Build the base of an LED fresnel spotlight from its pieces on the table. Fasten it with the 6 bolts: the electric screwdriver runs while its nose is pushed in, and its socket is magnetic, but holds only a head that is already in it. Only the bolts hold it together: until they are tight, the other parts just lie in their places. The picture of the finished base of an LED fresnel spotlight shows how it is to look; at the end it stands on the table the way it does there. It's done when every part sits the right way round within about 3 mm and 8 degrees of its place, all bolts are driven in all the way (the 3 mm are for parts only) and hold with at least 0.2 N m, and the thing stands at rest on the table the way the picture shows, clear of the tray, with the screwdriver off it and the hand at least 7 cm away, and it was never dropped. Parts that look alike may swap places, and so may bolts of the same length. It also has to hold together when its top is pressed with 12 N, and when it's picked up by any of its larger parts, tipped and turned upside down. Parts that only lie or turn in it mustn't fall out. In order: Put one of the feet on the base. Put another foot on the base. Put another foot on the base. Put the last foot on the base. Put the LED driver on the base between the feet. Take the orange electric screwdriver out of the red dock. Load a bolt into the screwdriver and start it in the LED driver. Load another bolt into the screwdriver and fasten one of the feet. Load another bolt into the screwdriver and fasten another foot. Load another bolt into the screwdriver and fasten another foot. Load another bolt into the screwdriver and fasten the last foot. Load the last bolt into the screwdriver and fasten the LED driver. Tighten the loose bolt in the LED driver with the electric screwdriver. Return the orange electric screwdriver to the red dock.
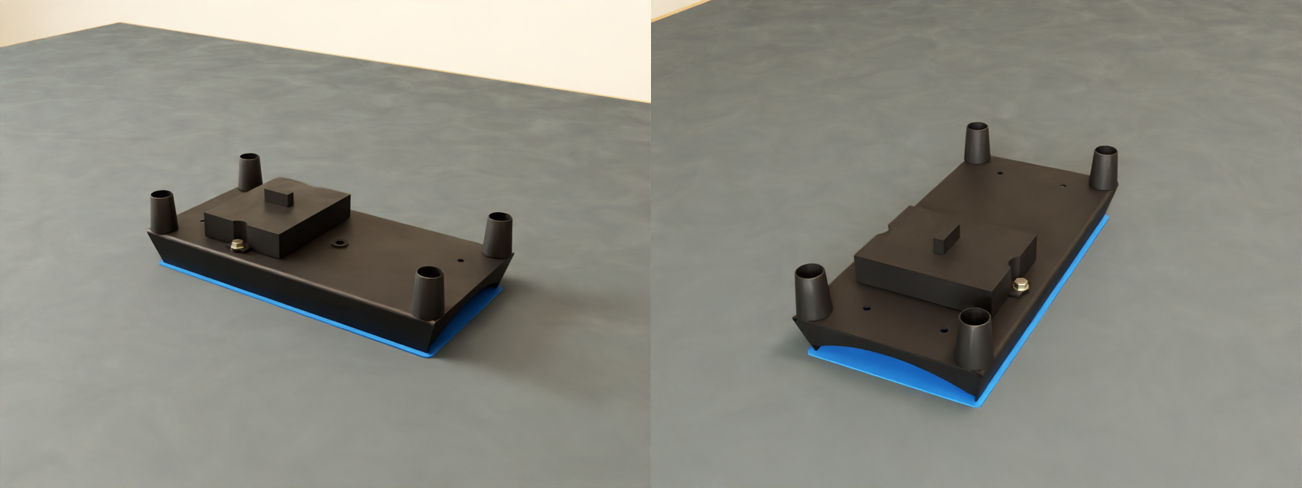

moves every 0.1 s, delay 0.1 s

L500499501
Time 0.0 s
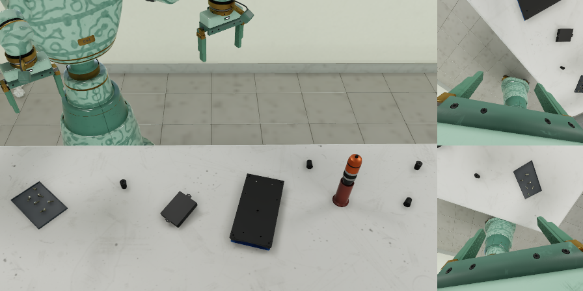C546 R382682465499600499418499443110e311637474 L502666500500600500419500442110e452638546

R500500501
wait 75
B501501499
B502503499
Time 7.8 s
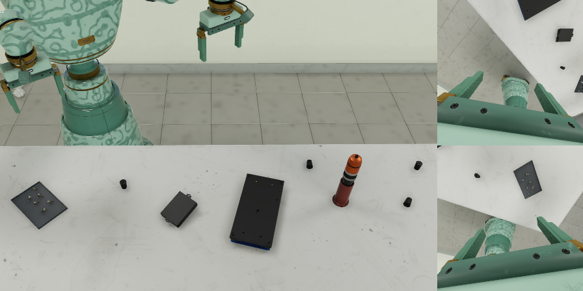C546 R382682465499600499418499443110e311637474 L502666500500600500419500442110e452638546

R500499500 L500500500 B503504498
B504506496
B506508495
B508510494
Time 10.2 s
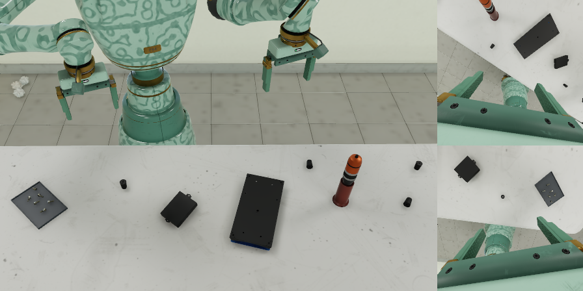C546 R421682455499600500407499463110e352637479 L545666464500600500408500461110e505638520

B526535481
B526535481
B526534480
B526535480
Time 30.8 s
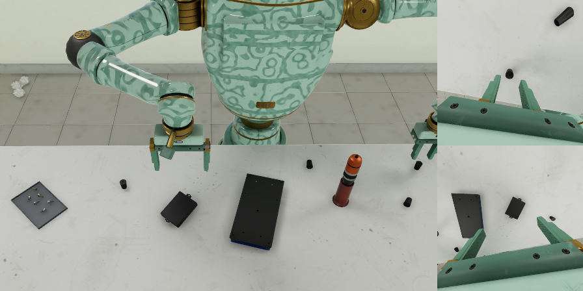C546 R479696420499600500400499498110e422641465 L659739469500600500400500499040e677636520

L502517499500500500500
L501516499
L500511499
L500505500
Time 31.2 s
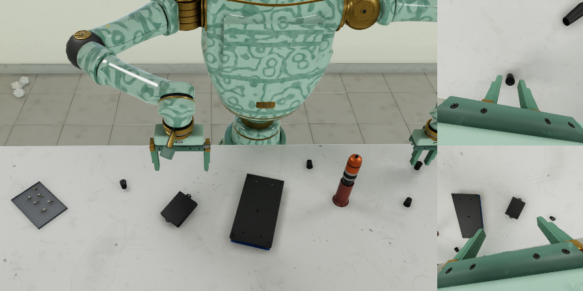C546 R479696420499600500400499498110e422641465 L660746468500600500400500498034e677641519

L500501501500500500503
hold
L500499500500500500463
hold
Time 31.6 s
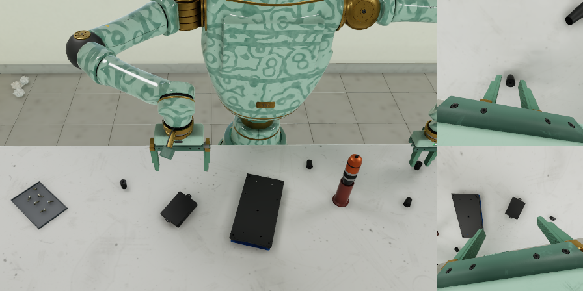C546 R479696420499600500400499498110e422641465 L660747468500600500400500498034e677642518

hold
hold
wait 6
R502498501500502499493 L500497501
R508494503500508496500 L500489501
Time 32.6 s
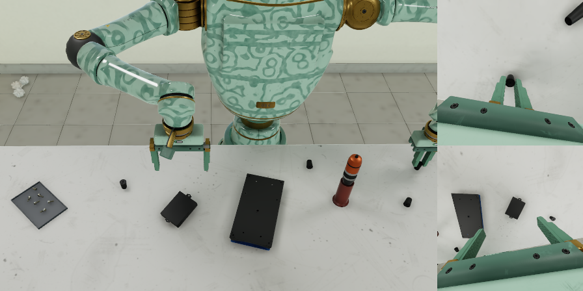C546 R479696420499600500400499498110e422641465 L660747468500600500400500498019e677642518

R516489506501516491484 L497478499500501500500
R523486510503522486500 L490468497500504501500
R527483511504525481486 L479465495500507504500
R529480510506524477500 L468468491500510506500
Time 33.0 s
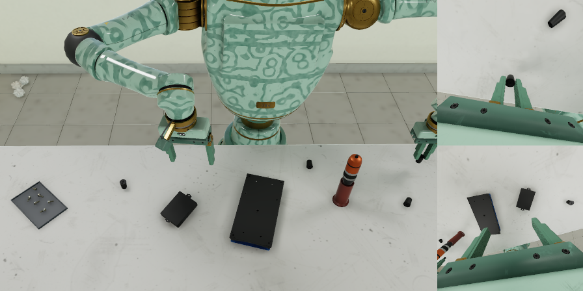C546 R487691423515599501404515525076e421639466 L656736467499600500400499502019e677636520

R531478510507522474488 L460472488499514507500
R530478510508518471500 L457474486499515508500
R528478510509514468491 L456475485499515508500
R526479509508510465500 L455475485498514508500
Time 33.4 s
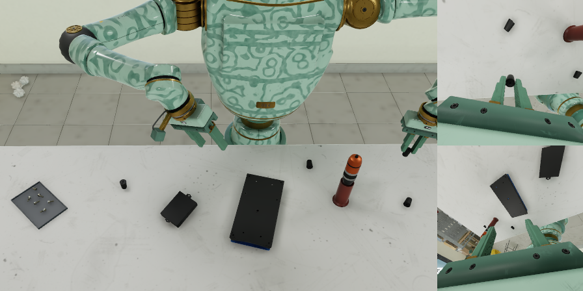C546 R500682428553585501429544555054e416642472 L639724462488599500403489522019e677636520

R524480508506506465491 L456476485497513509500
R521481507505503464500 L456475485497513510500
R521481506505502464492 L456474486497512512500
R524480505505502464500e502536510 L455473486497511514500
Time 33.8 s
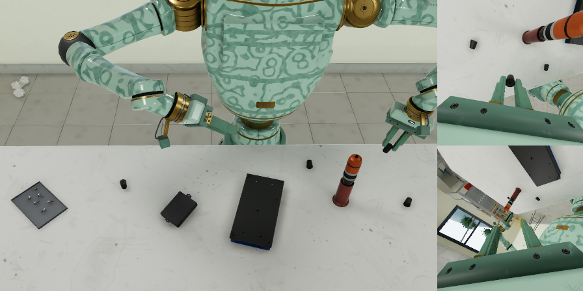C546 R509675431585553502458564564045e411651480 L622714457477597499411479540019e677645514

R527482505504502467496e509546505 L455473486496510516500e496517481
R529487504503501474500e516547499 L455473486496508518500
R528491503502501483500e519540496 L455472487496507520500
R522495502501501491500 L454471487496506522500
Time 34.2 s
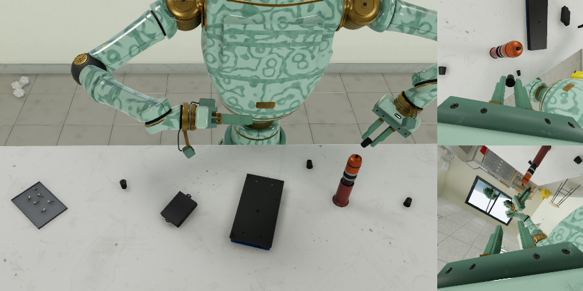C546 R522667433600506502494571570033e414668482 L600700450452587499427460556019e675653506

R513498501500500497500 L454470487496505524500
R506500501 L454469487496504526500
L454469486496502527500
L454469486496501529500
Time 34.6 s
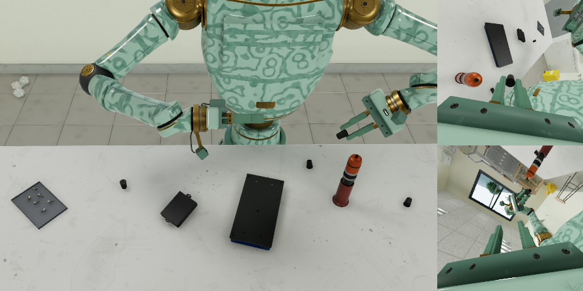C546 R527666433600501502498571570033e419674480 L580687444423564500450441564019e671661498

L454469487496501530500
L455469486496501529500
L455469486497500528500
R499499500 L455472487497499526500
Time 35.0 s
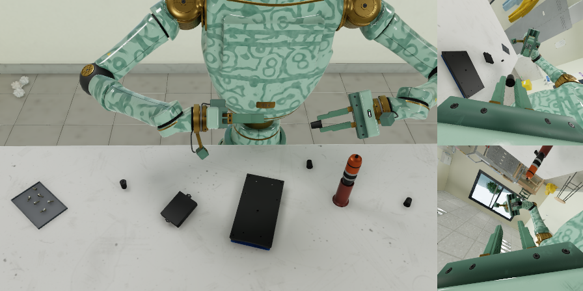C546 R527666433600501502498571570033e419674480 L560673438404526499480430568019e662676490

L457479490497499520500
L461487494498499512500
L468493497500499506500
L477498499
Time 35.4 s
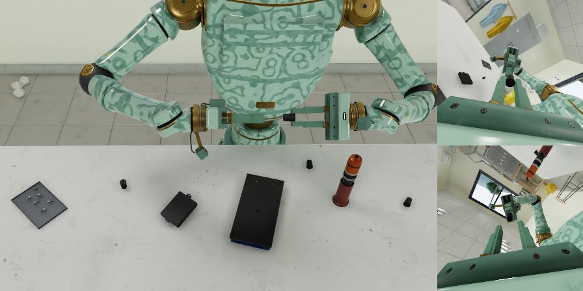C546 R527666433600501502498571570033e419674480 L543664434400501499498429571019e647690482

L486501500
L494502500
hold
hold
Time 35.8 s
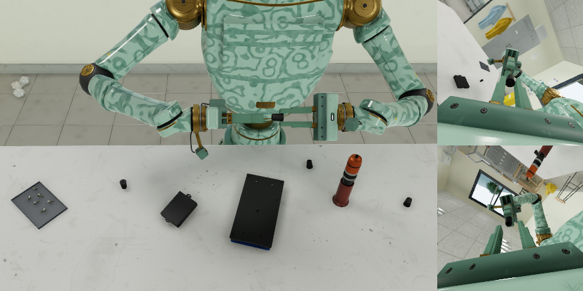C546 R527666433600501502498571570033e419674480 L537664434400500498499429570019e643691479

hold
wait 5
R502500500
R507499500500502501500e503504498
R511498500500503501500
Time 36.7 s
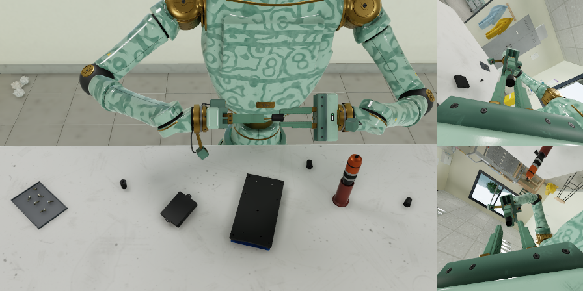C546 R528666433600501502498571570033e419674480 L538665434400500498499429570019e643691479

R512498499500503501500
R512499499500503501500e506503494
R512499500
R511499501
